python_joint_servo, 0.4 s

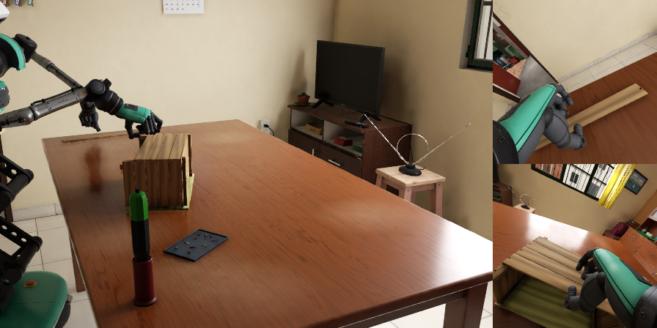R joints 62 53 -54 106 43 -58 57, 613 -176 183, 21 26 -94, 98 -5 20, 20, tips 17 22 106, 17 71 107, 6 44 74, -10 40 66, -21 39 59. L joints 45 98 -72 116 47 -80 152, 316 560 31, 17 8 -98, 40 -92 0, 26, tips 16 -18 106, 16 -75 107, 6 -44 74, -10 -40 66, -21 -39 59. Torso joints 232. Base. Camera 765 -1743 582, 10 95 -30, 99 -10 0
right.servo_j([1.078, 0.926, -0.936, 1.843, 0.756, -1.007, 0.987])
right.gripper.move(0.020)
right.move_thumb(0.017, 0.022, 0.106)
right.move_index(0.017, 0.071, 0.107)
right.move_middle(0.006, 0.044, 0.074)
right.move_ring(-0.010, 0.040, 0.066)
right.move_little(-0.021, 0.039, 0.059)
left.servo_j([0.777, 1.718, -1.248, 2.020, 0.828, -1.398, 2.650])
left.gripper.move(0.026)
left.move_thumb(0.016, -0.018, 0.106)
left.move_index(0.016, -0.075, 0.107)
left.move_middle(0.006, -0.044, 0.074)
left.move_ring(-0.010, -0.040, 0.066)
left.move_little(-0.021, -0.039, 0.059)
torso.move(0.232)
base.move(0.000, 0.000, 0.000)

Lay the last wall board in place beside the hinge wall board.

left.servo_j([0.768, 1.700, -1.254, 1.997, 0.820, -1.388, 2.649])
left.move_thumb(0.015, -0.019, 0.106)
left.move_middle(0.006, -0.043, 0.074)
